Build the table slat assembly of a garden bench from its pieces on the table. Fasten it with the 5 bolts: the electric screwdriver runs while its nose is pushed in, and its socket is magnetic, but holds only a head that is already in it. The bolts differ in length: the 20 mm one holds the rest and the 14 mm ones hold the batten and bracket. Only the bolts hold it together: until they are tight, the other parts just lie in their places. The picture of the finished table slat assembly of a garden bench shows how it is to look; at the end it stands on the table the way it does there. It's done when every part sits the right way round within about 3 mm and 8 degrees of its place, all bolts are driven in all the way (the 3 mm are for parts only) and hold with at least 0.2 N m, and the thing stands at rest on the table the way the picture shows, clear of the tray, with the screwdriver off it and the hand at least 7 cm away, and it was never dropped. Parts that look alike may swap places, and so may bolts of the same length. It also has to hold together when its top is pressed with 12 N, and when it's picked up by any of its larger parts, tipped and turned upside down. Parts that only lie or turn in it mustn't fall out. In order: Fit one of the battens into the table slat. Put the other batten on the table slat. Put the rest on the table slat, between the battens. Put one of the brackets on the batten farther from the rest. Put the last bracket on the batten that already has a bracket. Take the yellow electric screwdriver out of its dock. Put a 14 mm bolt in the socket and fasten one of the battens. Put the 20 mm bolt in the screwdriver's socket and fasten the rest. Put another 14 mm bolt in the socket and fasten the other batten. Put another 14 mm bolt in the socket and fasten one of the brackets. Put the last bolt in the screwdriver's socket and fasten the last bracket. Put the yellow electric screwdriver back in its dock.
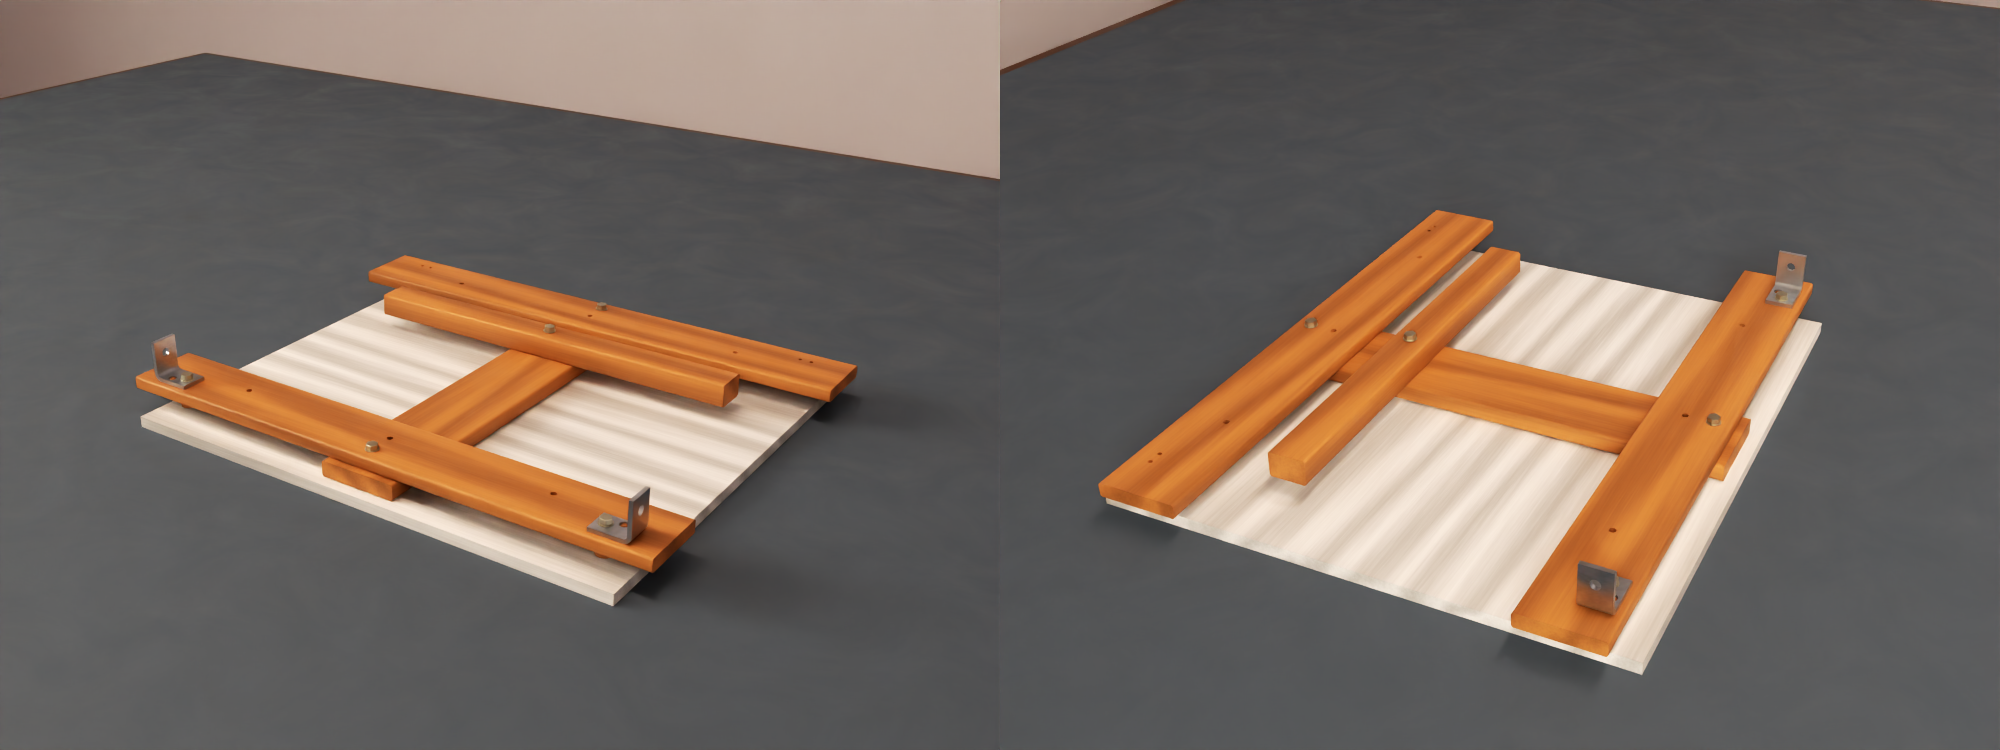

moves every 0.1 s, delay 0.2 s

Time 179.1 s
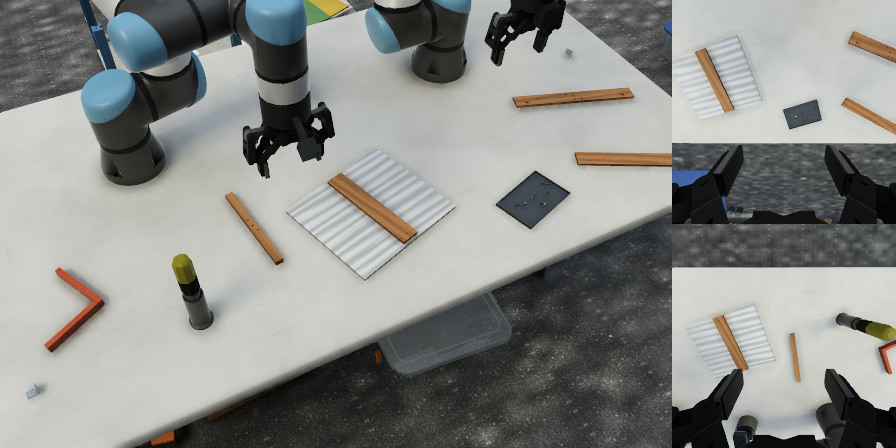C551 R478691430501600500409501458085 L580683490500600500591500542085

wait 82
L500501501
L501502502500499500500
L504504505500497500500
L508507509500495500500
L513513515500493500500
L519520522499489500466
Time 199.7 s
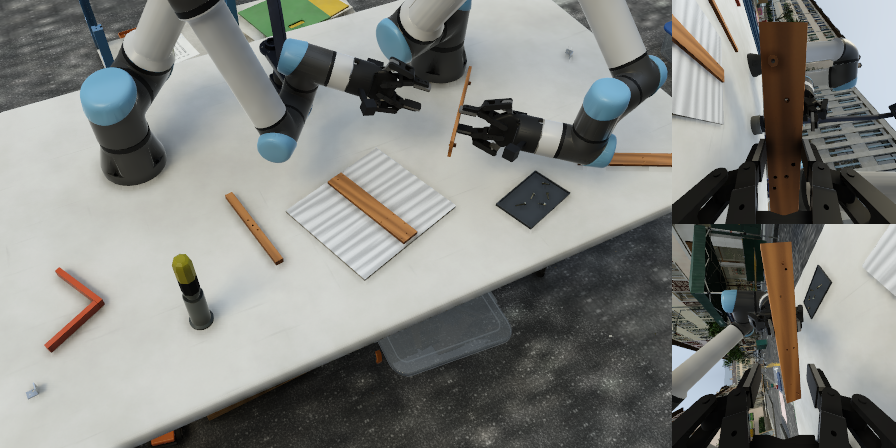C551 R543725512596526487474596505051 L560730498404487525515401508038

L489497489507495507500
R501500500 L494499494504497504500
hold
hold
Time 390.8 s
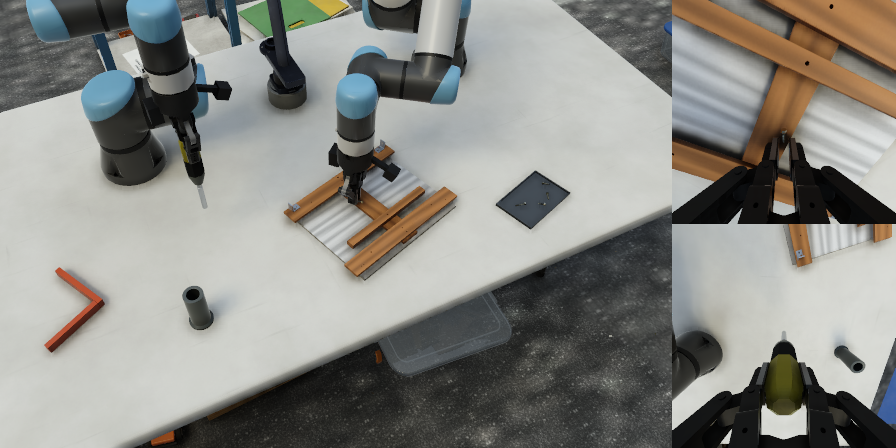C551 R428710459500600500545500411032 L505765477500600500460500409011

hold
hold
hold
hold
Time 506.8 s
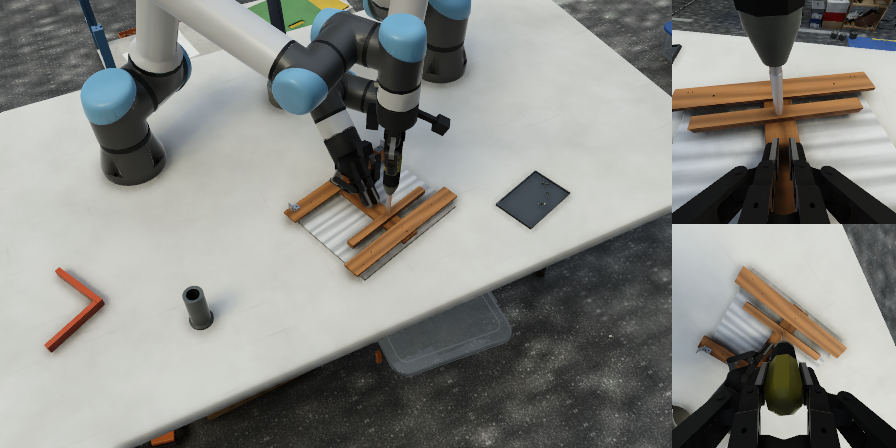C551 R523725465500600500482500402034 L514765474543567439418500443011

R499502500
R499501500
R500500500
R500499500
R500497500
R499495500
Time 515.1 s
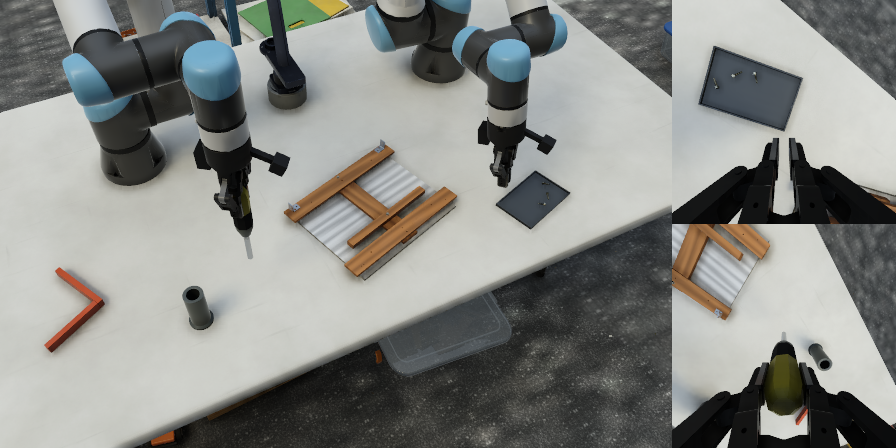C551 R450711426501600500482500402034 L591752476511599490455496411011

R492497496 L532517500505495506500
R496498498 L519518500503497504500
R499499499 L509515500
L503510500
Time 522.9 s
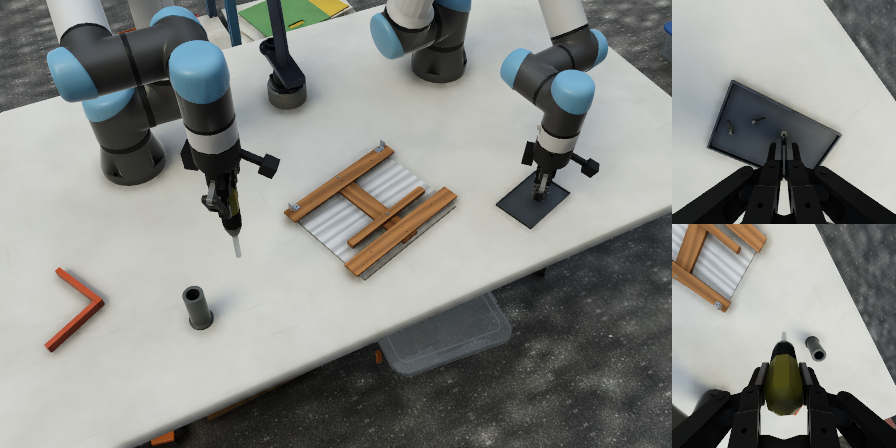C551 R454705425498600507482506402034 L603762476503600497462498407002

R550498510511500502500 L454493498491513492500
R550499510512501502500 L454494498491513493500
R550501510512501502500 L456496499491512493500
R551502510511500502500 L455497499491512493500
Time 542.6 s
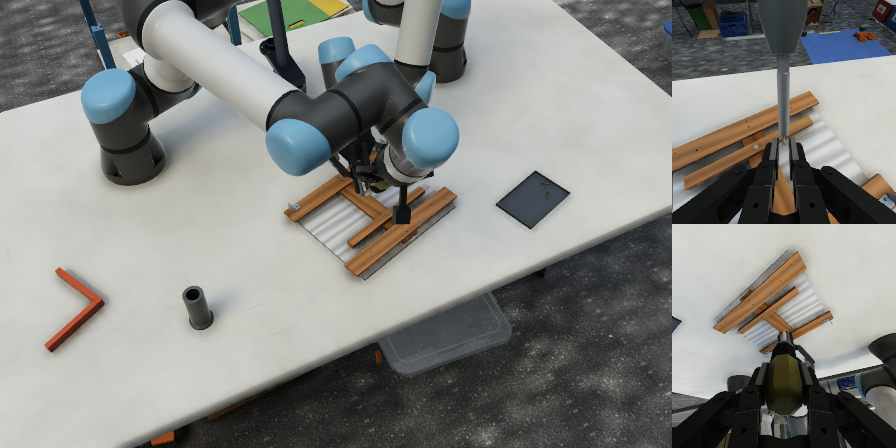C551 R518712442485584552401489490034 L510747468519566428403500474011

R502500501498500499500 L503510510505500501500
R504500504496500499500 L506518510508500502500
R507501506493500498500 L508525507510500503500
R511502509489500497500 L508526505509500503500
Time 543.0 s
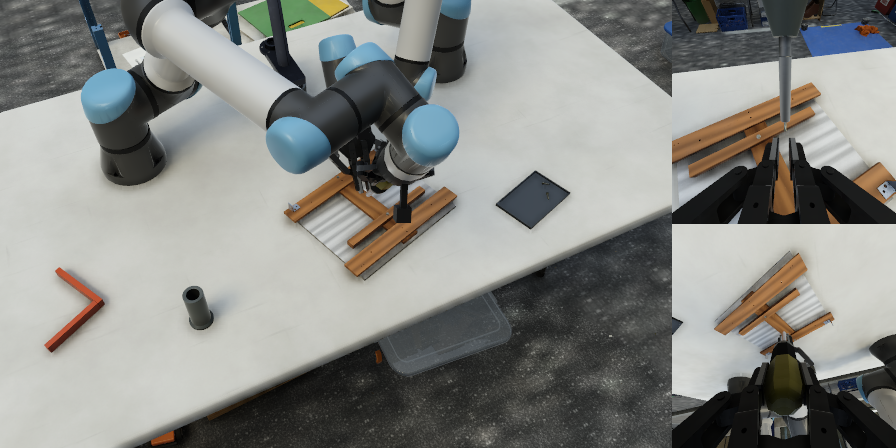C551 R518712442486586550401489491034 L511750471519570431403500474011

R514503511486500496500 L508524505508500502500
R515503512484500495500 L506518504506500501500
R515505513484500495500 L504513502503500501500
R515505513484500495500 L502508500
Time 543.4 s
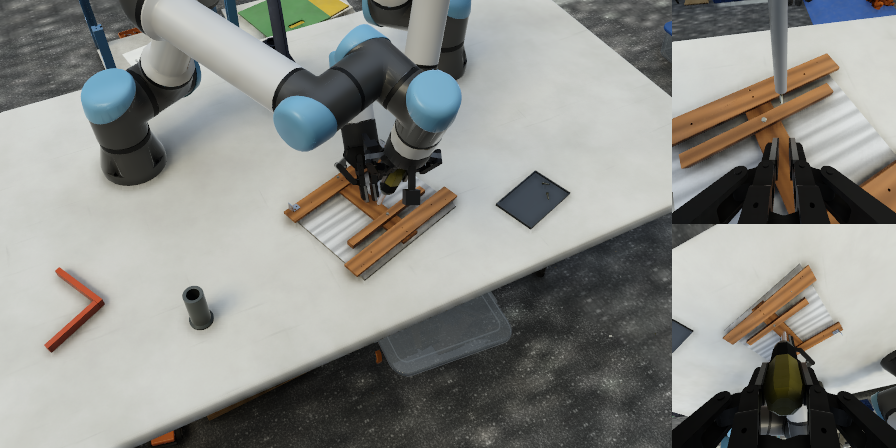C551 R524714447491595531401493492034 L514761473516579441403501474011

R514505513484500495500 L500505500
R514505512485500496500 L500502500
R513507511487500496500
R510507508490500497500
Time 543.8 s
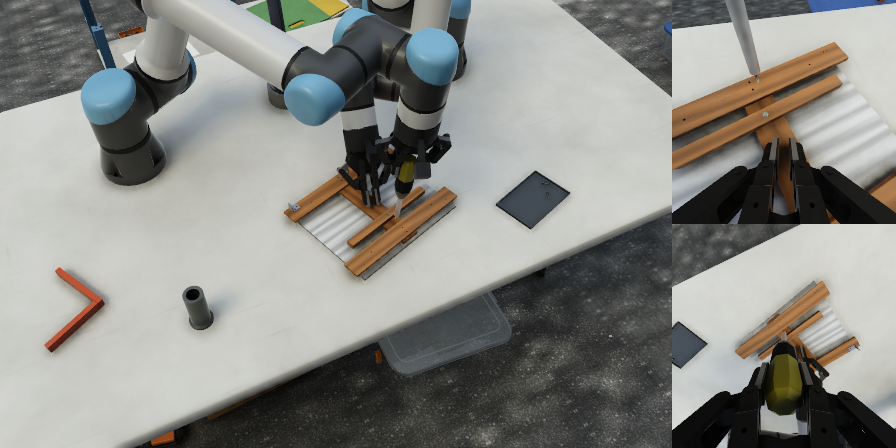C551 R530717452497600508400498493034 L515764473516580442403500474011

R505507504495500498500
R501506501
R500504500
hold
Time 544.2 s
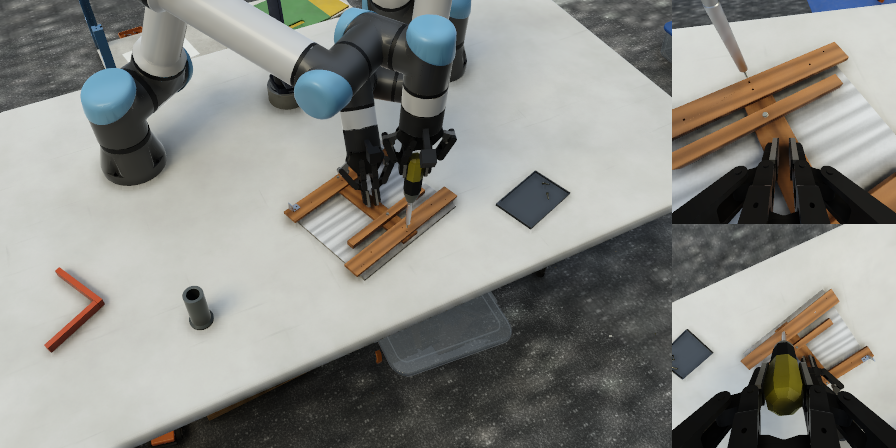C551 R533721454500600499400500494034 L515764473516580442403500474011

R500500500
hold
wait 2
R500499500499500500500
hold
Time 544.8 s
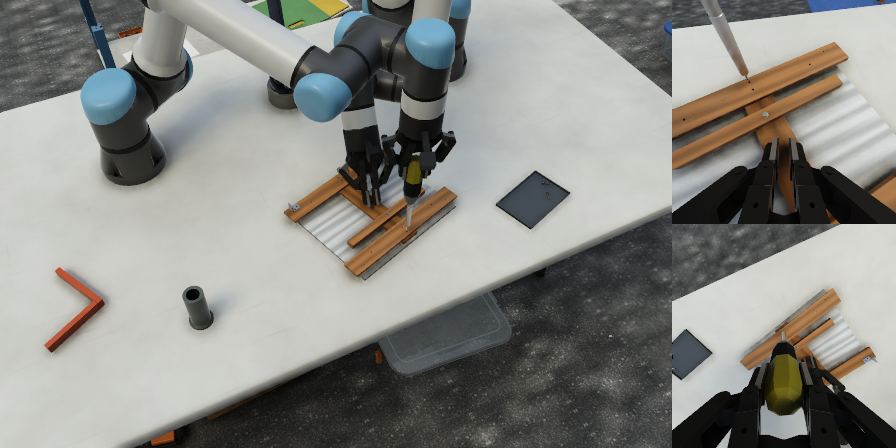C551 R533721454500600499400500494034 L515764473516580442403500474011

hold
hold
hold
hold
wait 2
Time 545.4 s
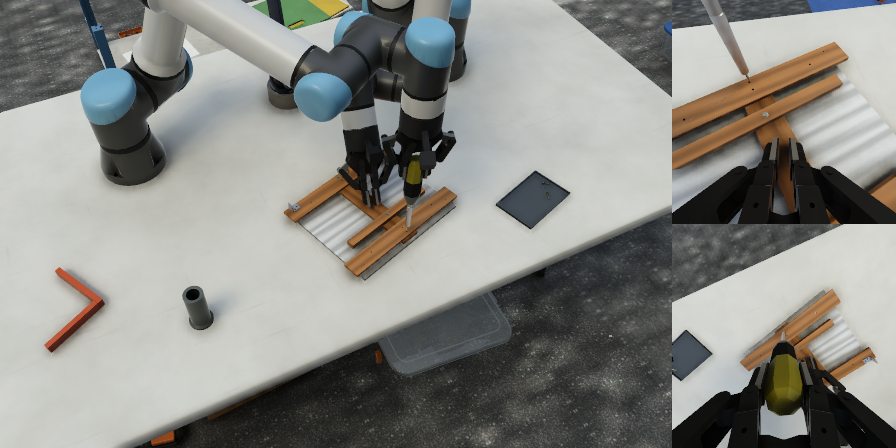C551 R533721454500600498400500494034 L515764473516580442403500474011

hold
hold
hold
hold
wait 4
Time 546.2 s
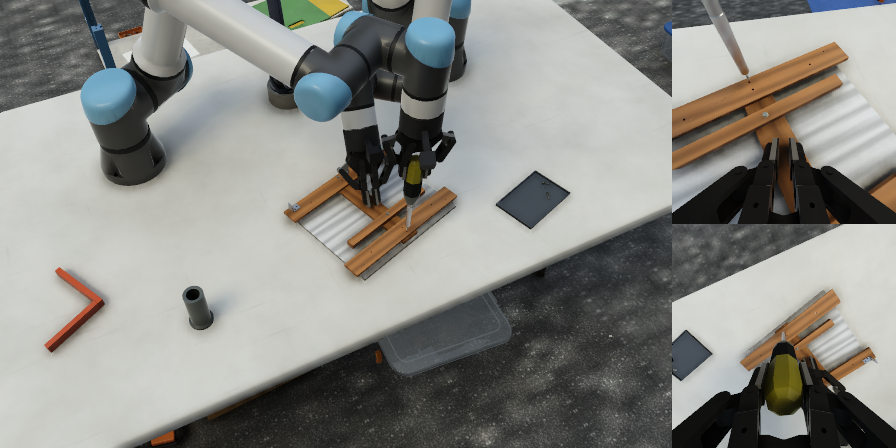C551 R533721454500600498400500494034 L515764473516580442403500474011

hold
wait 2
L500501500
L500503500
R500501501 L500503500
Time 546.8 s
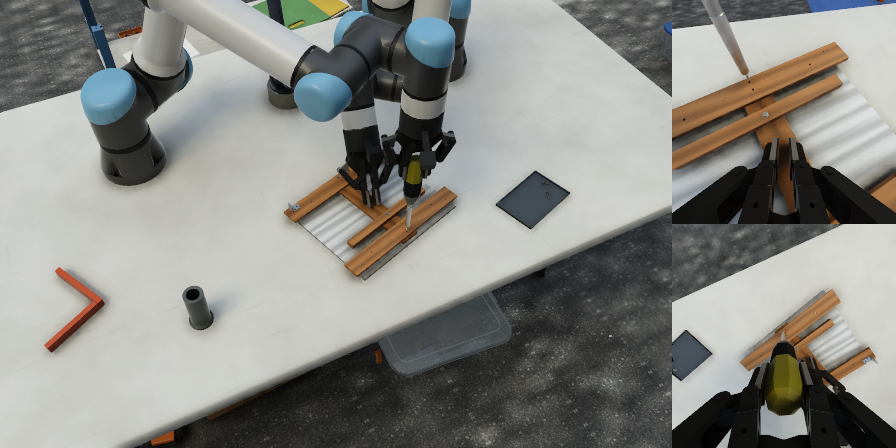C551 R533721454500600498400500494034 L515764473516580442403500474011

R500502501 L500503500
R500503500
R500503500
R500503500
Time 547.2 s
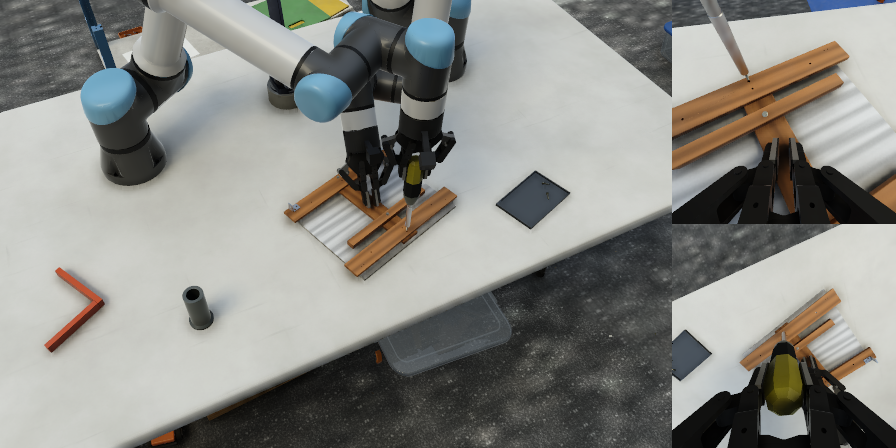C551 R533722454500600498400500494034 L515765473516579441403500474011

R500501500
R500502500
hold
hold
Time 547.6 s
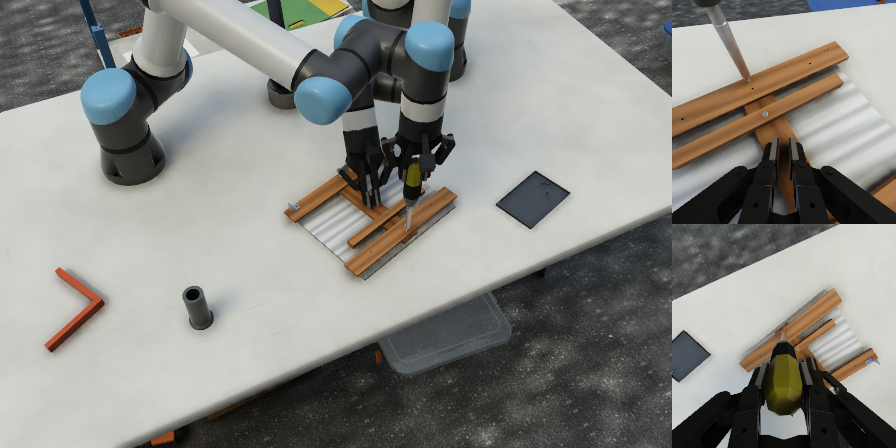C551 R533723454500600498400500494034 L515765473516579441403500474011

hold
hold
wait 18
R500501500
R500503500
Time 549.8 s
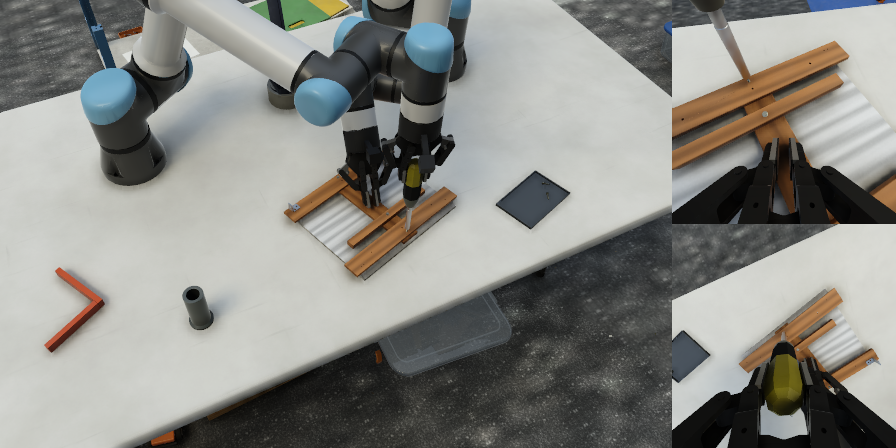C551 R533724454500600498400500494034 L515765473516579441403500474011

R500504500
R500503500
R500503500
R500504500
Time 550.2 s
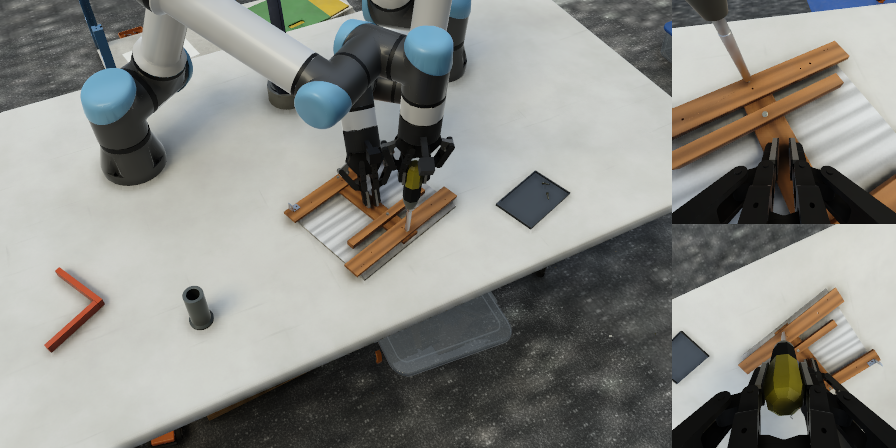C551 R533725454500600498400500494034 L515765473516579441403500474011

R500506500
R500506500
hold
hold
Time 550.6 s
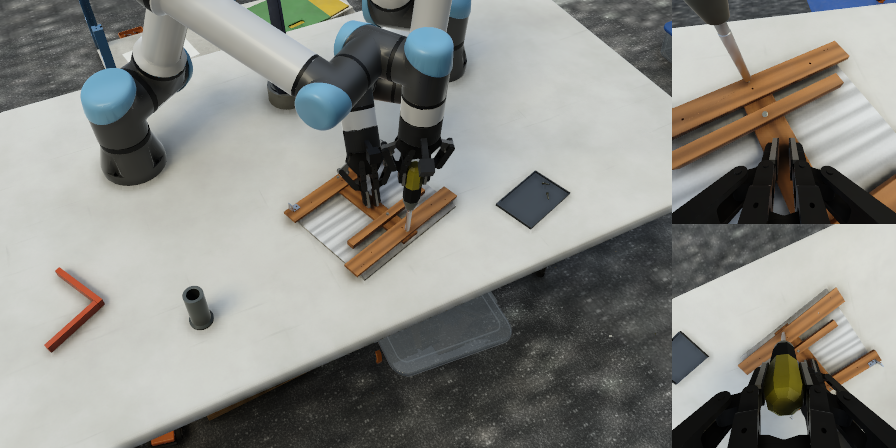C551 R533726454500600498400500494034 L515765473516579441403500474011

hold
R500505500
hold
hold
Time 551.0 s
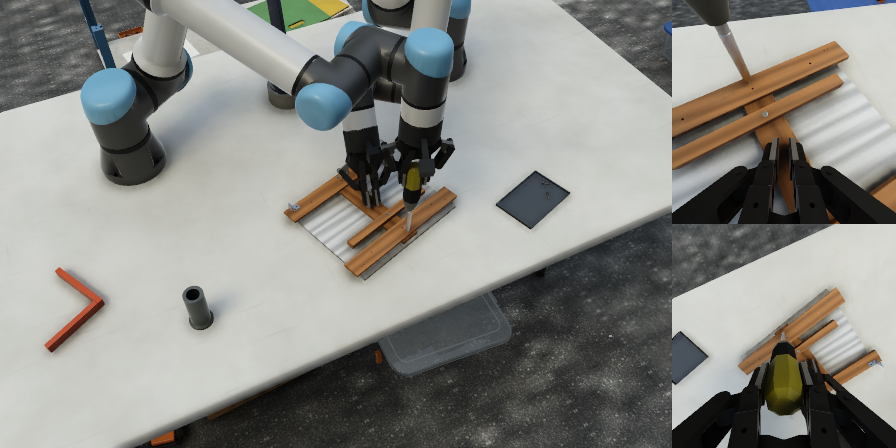C551 R533726454500600499400500494034 L515765473516579441403500474011

hold
hold
hold
hold
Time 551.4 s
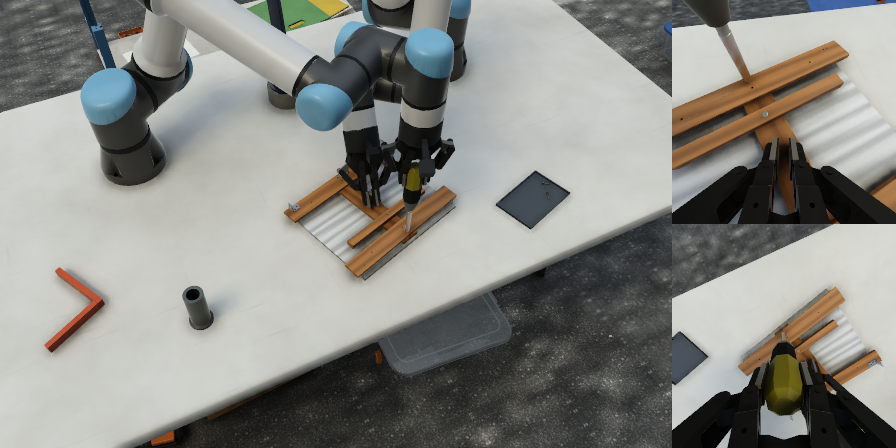C551 R533726454500600499400500494034 L515765473516579441403500474011

hold
R499505500
hold
hold
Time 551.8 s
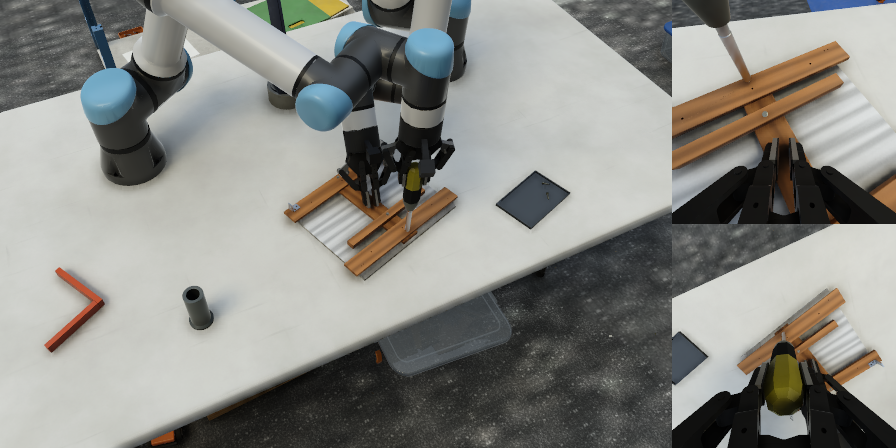C551 R533726454500600498400500493034 L515765473516579441403500474011

hold
hold
R500505500
hold
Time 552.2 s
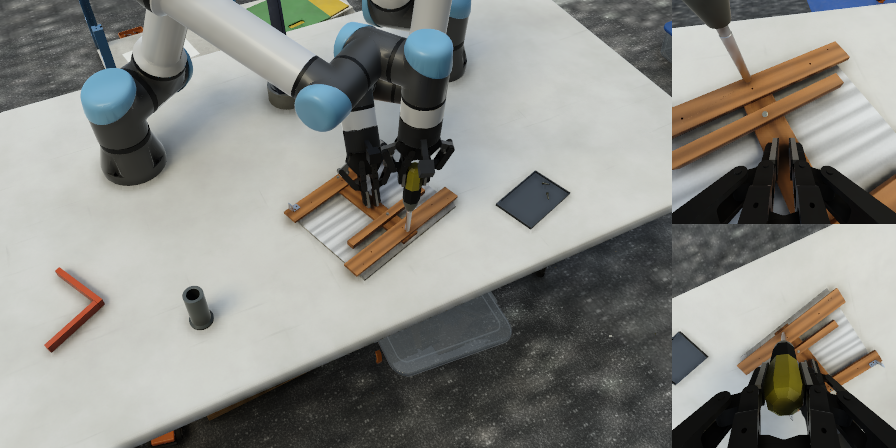C551 R533726454500600499400500494034 L515765473516579441403500474011

hold
hold
hold
hold
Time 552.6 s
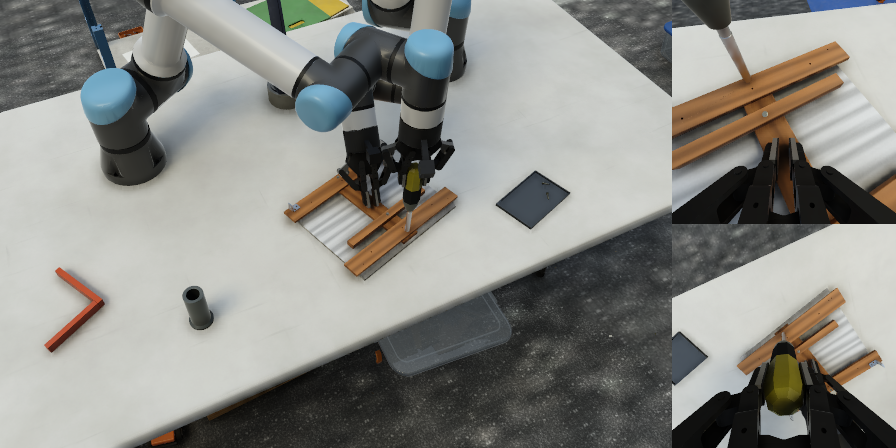C551 R533726454500600499400500494034 L515765473516579441403500474011

hold
hold
R500505500
hold
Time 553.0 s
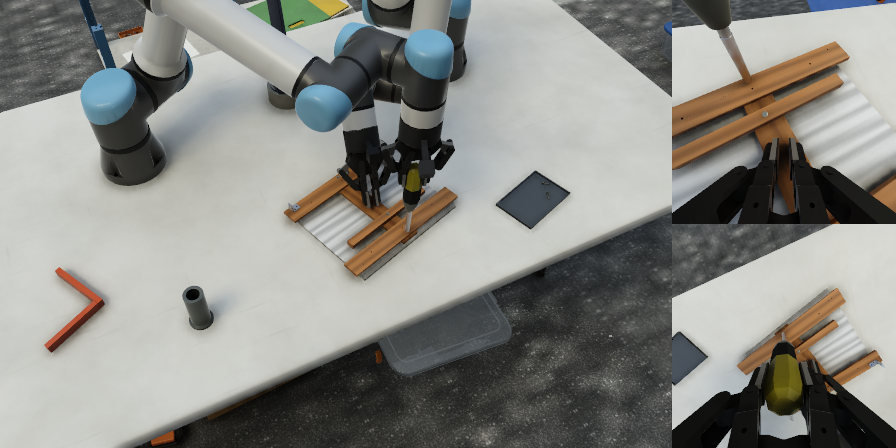C551 R533726454500600499400500494034 L515765473516579441403500474011

hold
hold
hold
hold
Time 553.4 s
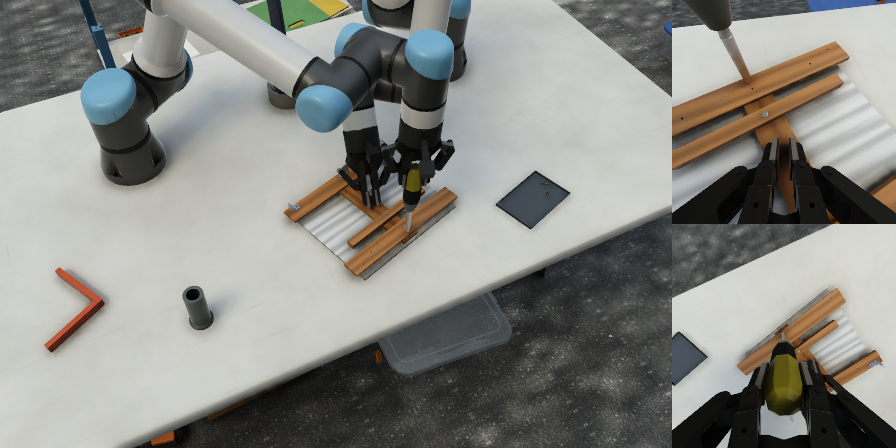C551 R533727454500600499400500494034 L515765473516579441403500474011

hold
hold
R500505500
hold
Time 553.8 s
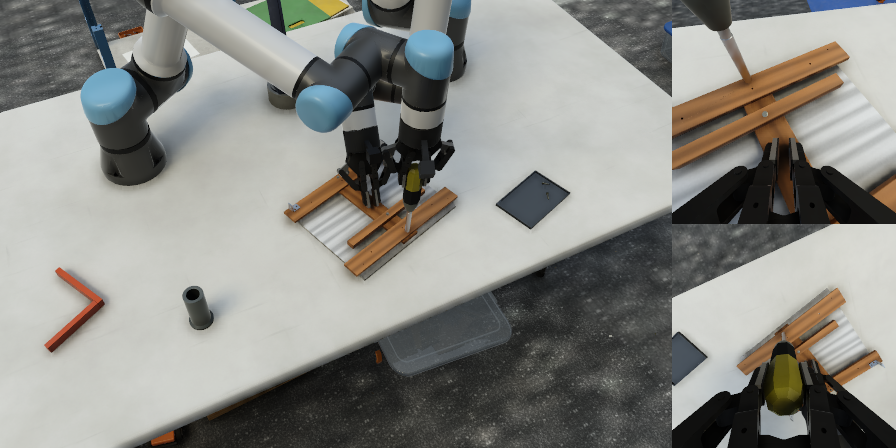C551 R533727454500600499400500494034 L515765473516579441403500474011

hold
hold
hold
hold
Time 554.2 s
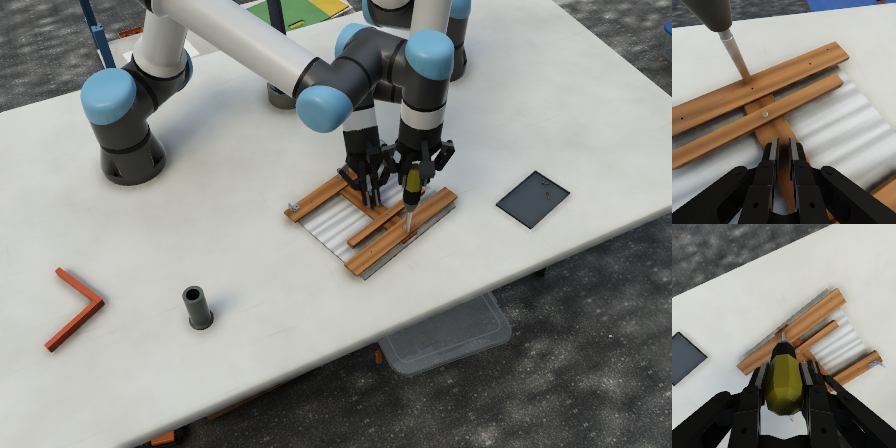C551 R533727454500600499400500494034 L515765473516579441403500474011

R499505500
hold
hold
hold
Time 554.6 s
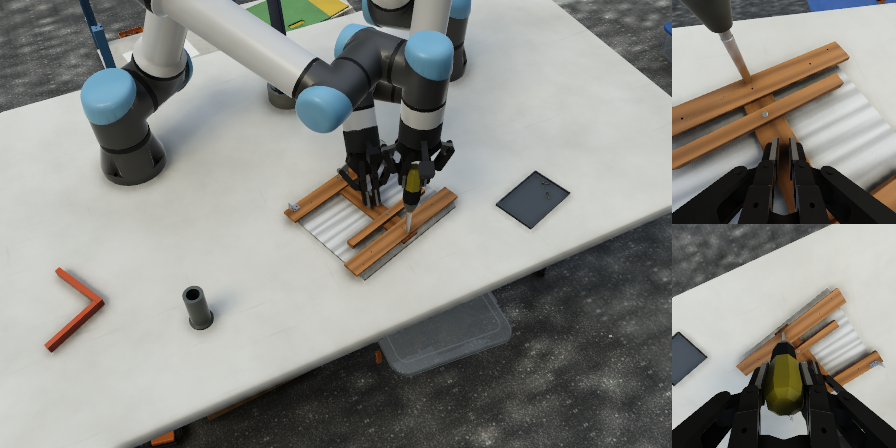C551 R533727454500600499400500493034 L515765473516579441403500474011

hold
hold
hold
hold
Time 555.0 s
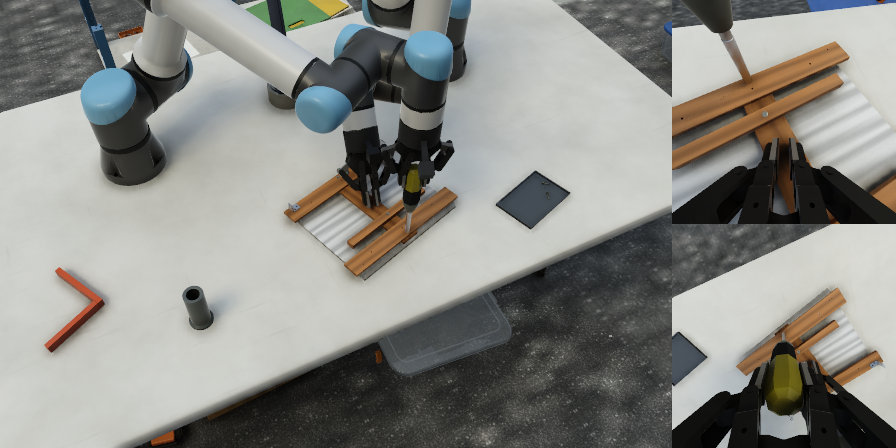C551 R533727454500600499400500494034 L515765473516579441403500474011

hold
hold
hold
hold
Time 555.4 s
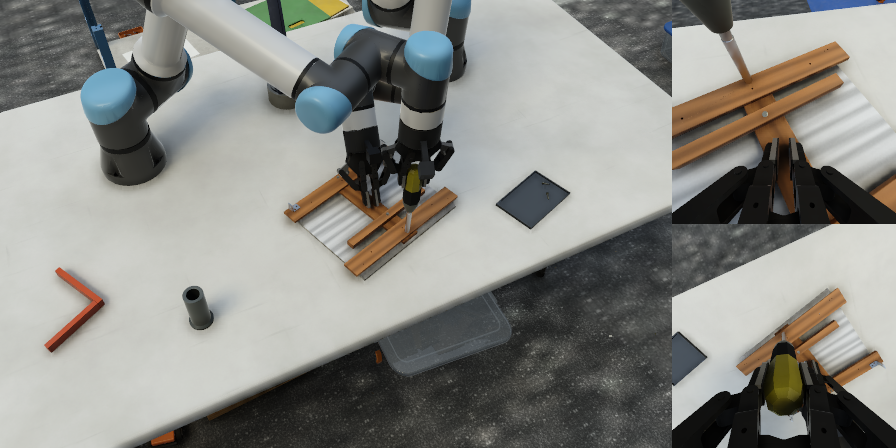C551 R533727454500600499400500492034 L515765473516579441403500474011

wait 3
R500504500
R500503500
R500501500
R500500500
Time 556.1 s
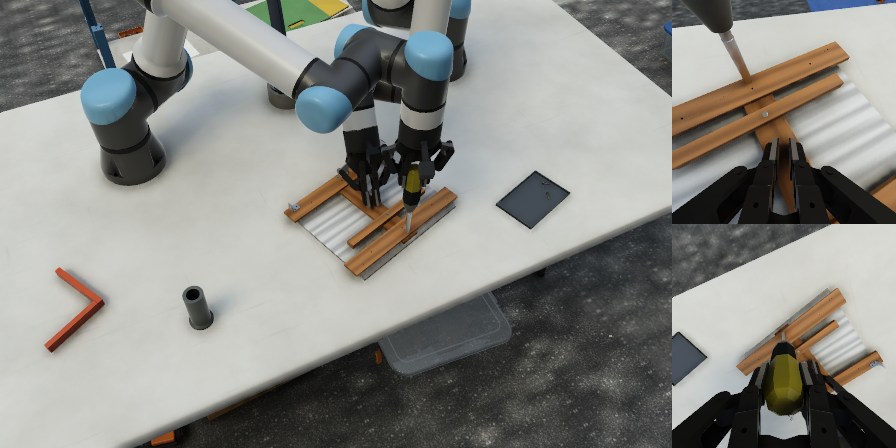C551 R533727454500600499400500493034 L515765473516579441403500474011

R500499500
R500498500
R500497500
R500494500
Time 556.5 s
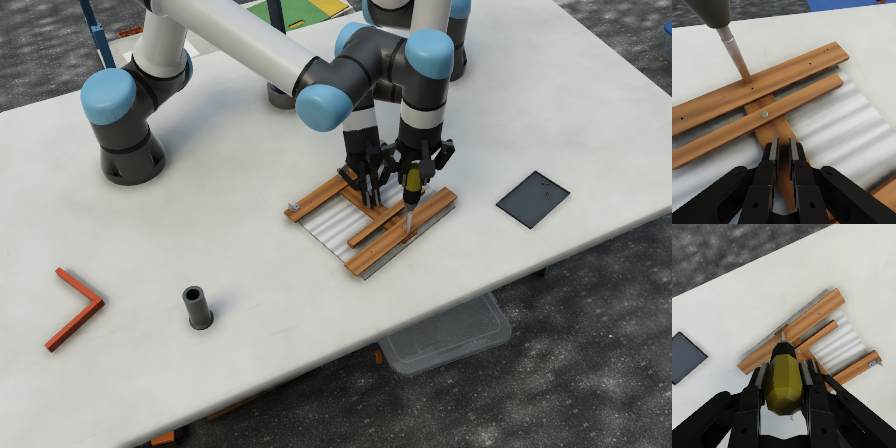C551 R533726454500600499400500494034 L515765473516579441403500474011

R500491500
R500490500
R500491500
R500491500
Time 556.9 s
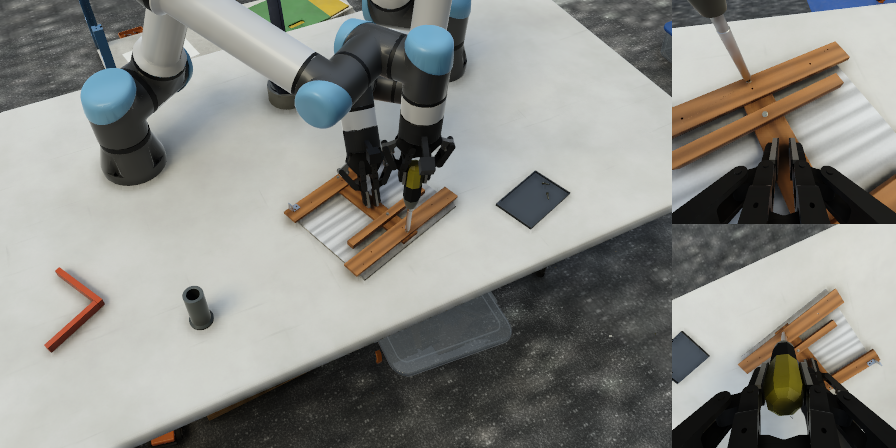C551 R533724454500600498400500494034 L515765473516579441403500474011

R500491500
R500493500
R500495500
hold
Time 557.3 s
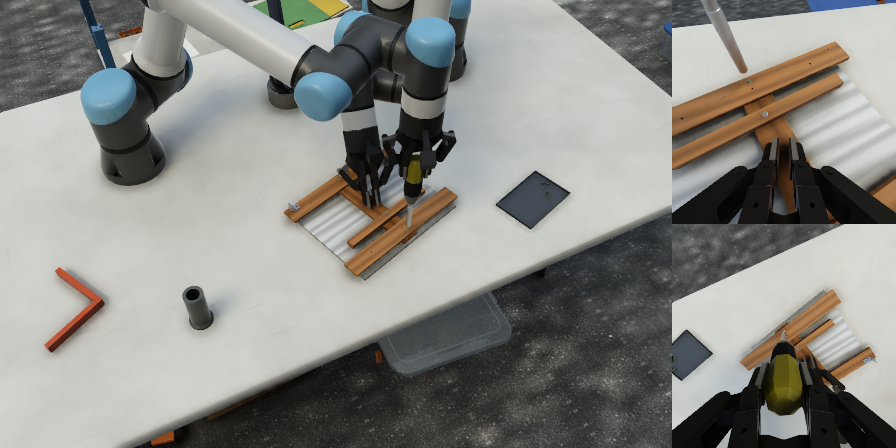C551 R533720454500600498400500494034 L515765473516579441403500474011

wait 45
L500502500
L500500501
L501496502
L502488505500498501500
L507483508500493502500
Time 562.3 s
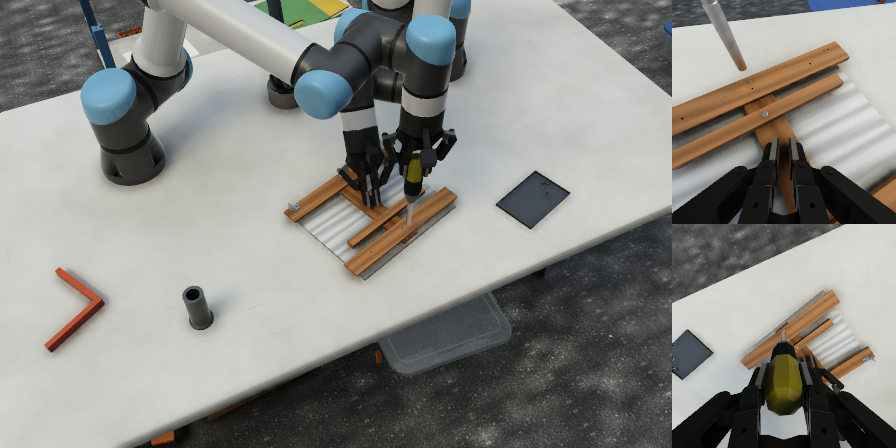C551 R533720454500600498400500494034 L515764474516580442403500474011

L519480512500484505500
L530481515499477508500
L535485517499473509500
L536489515500472509503
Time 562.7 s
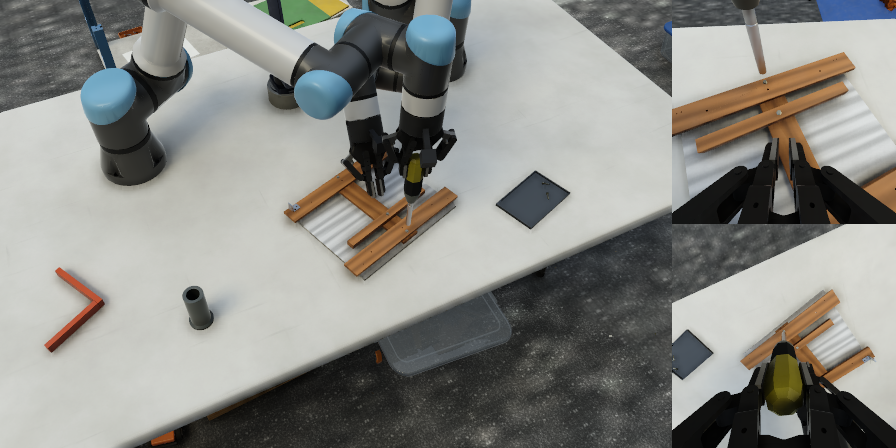C551 R533720454500600498400500494034 L521757478521580444409494459011

L537492513499471509500
L538493512499470509500
L537494511500471509495
L537495510500470510500
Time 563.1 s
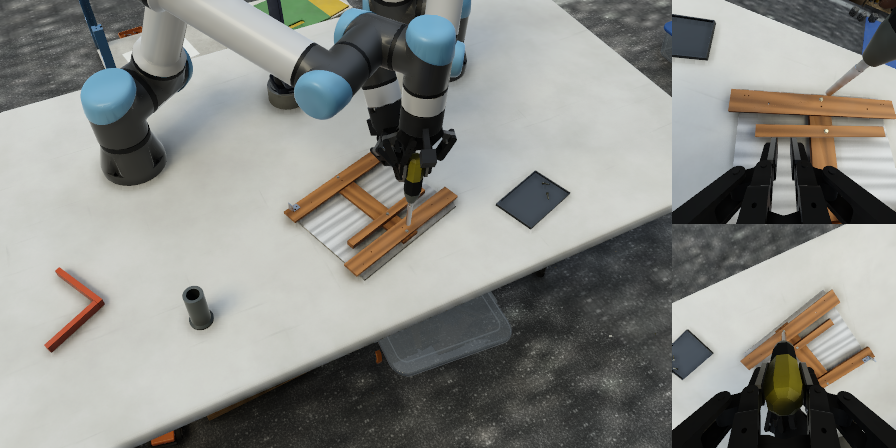C551 R533720454500600498400500494034 L536753484530583453435482426014

L537496508499470510500
L538497506499471509500
L538497505499471509500
L538498504499470509500
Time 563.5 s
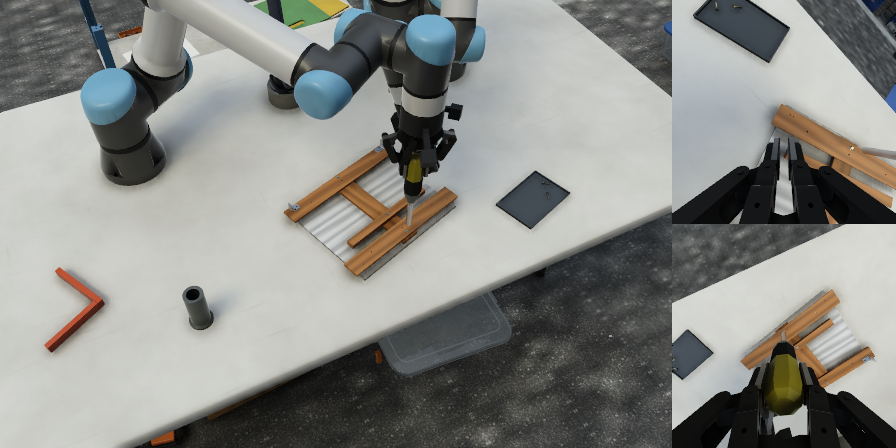C551 R533720454500600498400500494034 L553751488535588467476474406008

L537498502500470509500
L536499501500471510500
L535500500499471510500
L537501498499471509500
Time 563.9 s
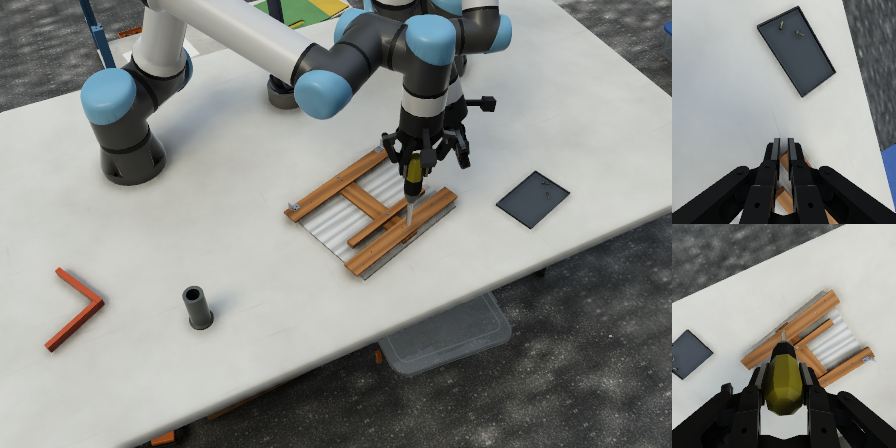C551 R533720454500600498400500494034 L569750489533592481522473406008

L537502496499472509500
L538502495499471509500
L538503494499471509500
L536504492499472510500
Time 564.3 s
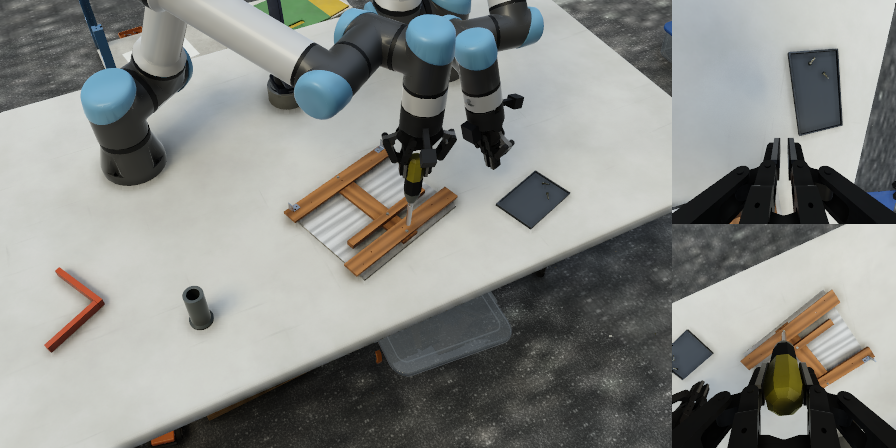C551 R533720454500600498400500494034 L585751488525597492564478426008

L536506491499471510500
L536507489499471509500
L536510488499472509500
L533513489499475508500
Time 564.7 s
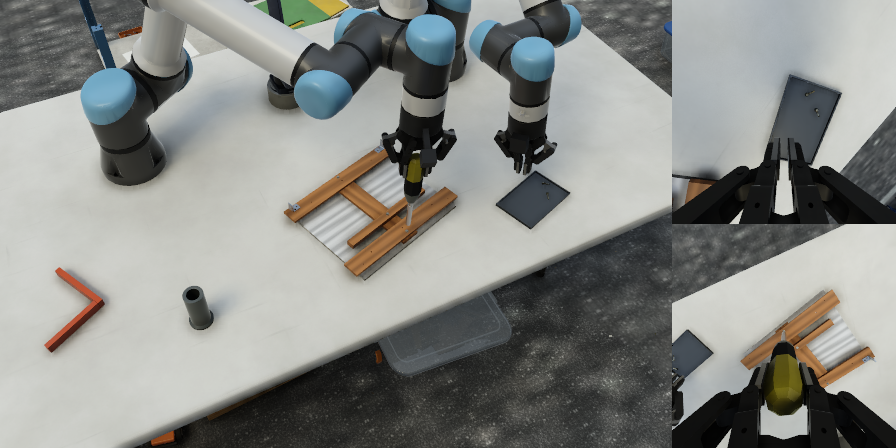C551 R533720454500600498400500494034 L601753484512599499591489461008

L526516491499481506500
L516517494499487504500
L507515497499494502500
L502511499
